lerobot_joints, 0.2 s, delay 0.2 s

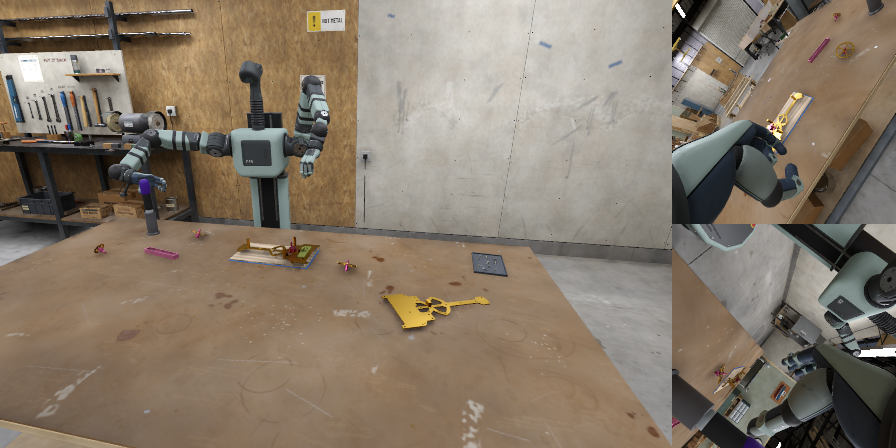R joints 134 73 6 81 -51 -72 -154, 470 -360 144, 74 61 -28, -63 78 0, 79, tips 13 -7 104, 18 83 106, 3 86 105, -11 87 102. L joints 168 12 -22 118 -20 -18 -34, 472 288 201, 0 0 -100, -94 34 0, 8, tips 15 -25 91, 15 -54 92, 5 -36 62, -8 -34 55. Torso joints 606. Base. Camera 1909 469 526, -94 -4 -34, -4 100 0
{"right_j1.pos": 133.5, "right_j2.pos": 73.2, "right_j3.pos": 6.4, "right_j4.pos": 80.8, "right_j5.pos": -51.5, "right_j6.pos": -71.9, "right_j7.pos": -153.6, "right_grip.pos": 98, "right_thumb_x.pos": 12.8, "right_thumb_y.pos": -6.6, "right_thumb_z.pos": 104.1, "right_index_x.pos": 17.6, "right_index_y.pos": 83.5, "right_index_z.pos": 106.0, "right_middle_x.pos": 3.3, "right_middle_y.pos": 85.8, "right_middle_z.pos": 105.4, "right_ring_x.pos": -10.9, "right_ring_y.pos": 86.6, "right_ring_z.pos": 102.0, "left_j1.pos": 168.0, "left_j2.pos": 11.7, "left_j3.pos": -21.6, "left_j4.pos": 118.3, "left_j5.pos": -20.2, "left_j6.pos": -17.8, "left_j7.pos": -33.9, "left_grip.pos": 10, "left_thumb_x.pos": 14.6, "left_thumb_y.pos": -24.8, "left_thumb_z.pos": 90.6, "left_index_x.pos": 14.5, "left_index_y.pos": -54.3, "left_index_z.pos": 91.9, "left_middle_x.pos": 5.2, "left_middle_y.pos": -36.4, "left_middle_z.pos": 61.9, "left_ring_x.pos": -8.2, "left_ring_y.pos": -33.6, "left_ring_z.pos": 55.5, "t1.pos": 606.4, "forward.pos": 0.0, "left.pos": 0.0, "turn_left.pos": 0.0}

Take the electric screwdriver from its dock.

{"right_j1.pos": 100.1, "right_j2.pos": 76.9, "right_j3.pos": 50.5, "right_j4.pos": 69.7, "right_j5.pos": -39.4, "right_j6.pos": -84.7, "right_j7.pos": -163.6, "right_grip.pos": 97, "right_thumb_x.pos": 12.8, "right_thumb_y.pos": -7.1, "right_thumb_z.pos": 104.2, "right_index_x.pos": 17.9, "right_index_y.pos": 85.5, "right_index_z.pos": 105.1, "right_middle_x.pos": 3.3, "right_middle_y.pos": 85.6, "right_middle_z.pos": 105.4, "right_ring_x.pos": -11.0, "right_ring_y.pos": 85.9, "right_ring_z.pos": 101.9, "left_j1.pos": 168.0, "left_j2.pos": 11.8, "left_j3.pos": -21.5, "left_j4.pos": 118.2, "left_j5.pos": -20.2, "left_j6.pos": -17.9, "left_j7.pos": -33.8, "left_grip.pos": 11, "left_thumb_x.pos": 14.3, "left_thumb_y.pos": -24.1, "left_thumb_z.pos": 90.6, "left_index_x.pos": 15.2, "left_index_y.pos": -53.5, "left_index_z.pos": 91.9, "left_middle_x.pos": 5.2, "left_middle_y.pos": -36.5, "left_middle_z.pos": 62.1, "left_ring_x.pos": -8.2, "left_ring_y.pos": -33.6, "left_ring_z.pos": 55.6, "t1.pos": 606.4, "forward.pos": 0.0, "left.pos": 0.2, "turn_left.pos": 0.0}
